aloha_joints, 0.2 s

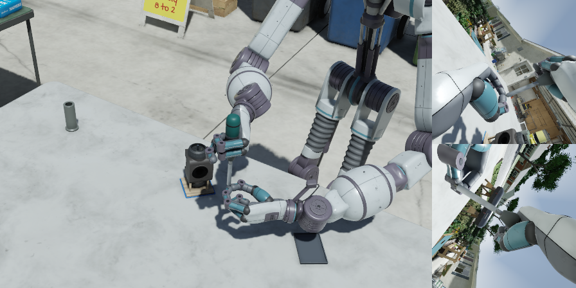R joints 39 9 -45 95 -23 -28 -40, 804 125 320, 99 -17 -1, 17 98 5, 0, tips 48 76 128, 29 48 84, 8 47 83. L joints 21 26 -19 78 136 -32 -10, 725 141 162, 18 -97 14, -98 -17 7, 0, tips 25 -51 133, 28 -67 135, 9 -55 83. Torso joints 563. Base. Camera 1482 913 1112, -54 -59 -60, -76 64 5
[0.369, 0.446, -0.340, 1.368, 2.368, -0.555, -0.171, 0.00, 0.025, -0.051, 0.133, 0.028, -0.067, 0.135, 0.009, -0.055, 0.083, 0.678, 0.161, -0.789, 1.659, -0.401, -0.493, -0.691, 0.00, 0.048, 0.076, 0.128, 0.029, 0.048, 0.084, 0.008, 0.047, 0.083, 0.563, 0.000, 0.000, 0.000]

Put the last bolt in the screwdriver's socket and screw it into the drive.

[0.369, 0.449, -0.342, 1.372, 2.367, -0.551, -0.168, 0.00, 0.025, -0.056, 0.130, 0.029, -0.062, 0.133, 0.009, -0.055, 0.081, 0.674, 0.159, -0.787, 1.659, -0.408, -0.489, -0.690, 0.00, 0.047, 0.079, 0.126, 0.030, 0.055, 0.072, 0.008, 0.054, 0.072, 0.563, 0.000, 0.000, 0.000]
